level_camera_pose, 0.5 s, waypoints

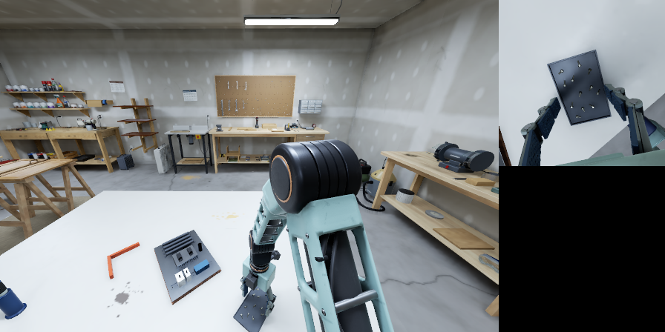R 25 676 378, -4 100 -1, 81 2 -59, 88. Base. Camera 719, 0 37 93, 100 0 0
R506669344496600499581502441088 B500500500

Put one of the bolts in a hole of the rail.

R510655344449584482557518420028
